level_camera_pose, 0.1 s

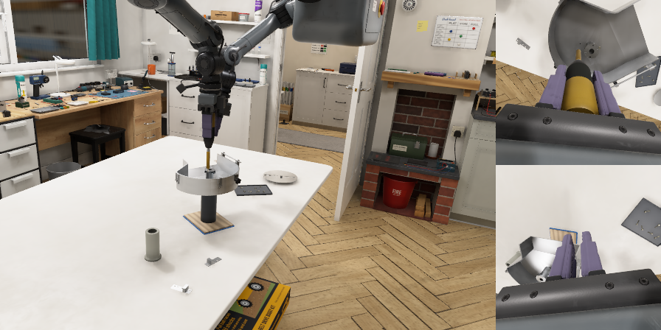R -110 398 1484, -18 97 -18, 63 25 73, 13. L -101 326 1221, 1 100 0, 16 0 99, 36. Base. Camera 652, 2 33 94, 100 -6 0
R472599621482597482563525573013 L475581555501600500516500599036 B500500500

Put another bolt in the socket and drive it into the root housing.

R477600625493600494580509560013 L475587555500600500516500599027
